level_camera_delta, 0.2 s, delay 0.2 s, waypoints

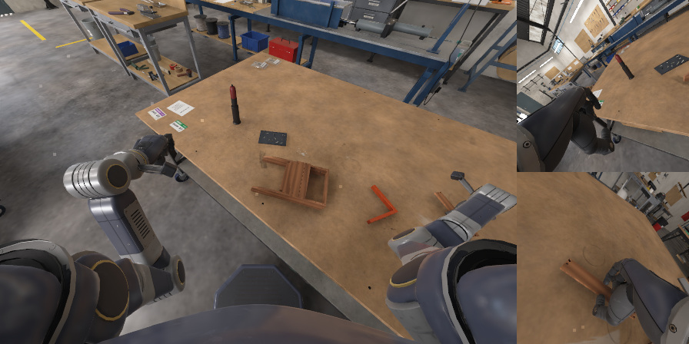R 764 648 252, 0 100 0, 98 0 20, 11, tips 18 29 107, 18 65 107, 6 45 63, -10 43 56, -22 42 51. L -269 415 344, 0 94 34, 0 34 -94, 26, tips 16 -19 106, 16 -75 108, 6 -44 74, -10 -40 66, -21 -39 60. Base. Head 0 55. Camera 669, 0 82 57, 100 0 0

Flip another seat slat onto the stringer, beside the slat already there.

R500468500500502500489t501512494i502488495m500500500r500499500l500500500 L499500500500500500501t501501500i500500500m500500499r500500500l500501500 B500500500 E498501
